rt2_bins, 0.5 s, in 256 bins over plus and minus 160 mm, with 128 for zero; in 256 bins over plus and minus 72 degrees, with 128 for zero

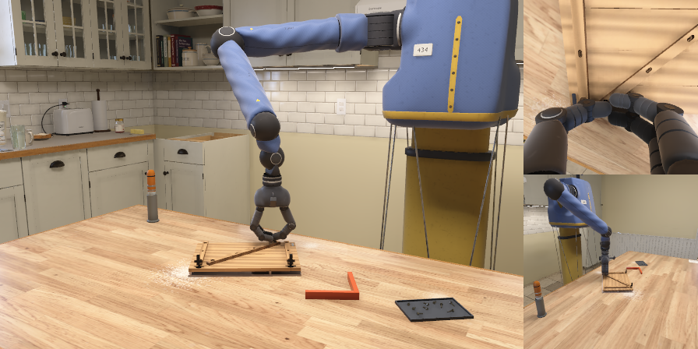R 617 -372 41, 0 0 -100, 50 -86 0, 0, tips 0 -10 159, 15 7 160, -15 7 159. Base. Camera 1840 362 523, -83 -52 -19, -53 85 0

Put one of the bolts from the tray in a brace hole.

0 128 128 128 128 128 128 241 128 121 129 128 136 129 128 135 128 128 128 128
